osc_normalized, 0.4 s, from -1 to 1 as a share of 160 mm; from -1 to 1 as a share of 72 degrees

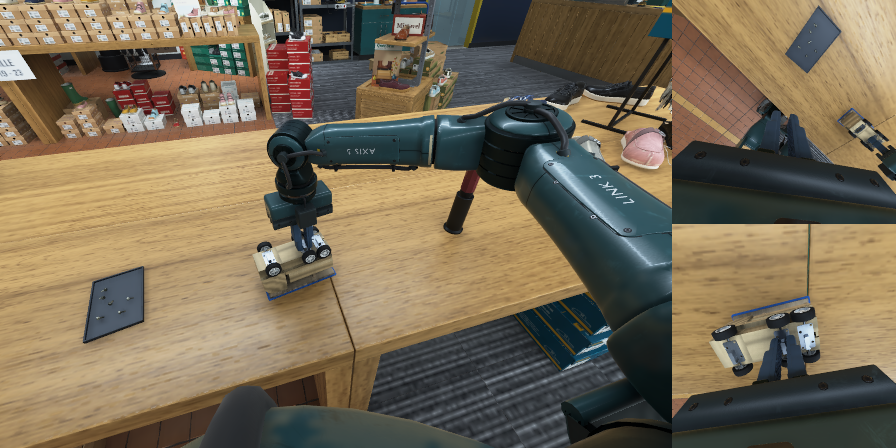R 509 -68 93, -1 0 -100, 17 -99 0, 9. L 398 287 281, 0 0 -100, 58 -82 0, 12. Base. Head -16 42. Camera 109 -23 501, 71 -20 -67, -27 -96 0

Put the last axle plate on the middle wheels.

[0.001, -0.001, 0.038, 0.000, 0.000, 0.000, 0.65, 0.000, 0.000, 0.000, 0.000, 0.000, 0.000, 0.79, 0.000, 0.000, 0.000, 0.000, 0.000]
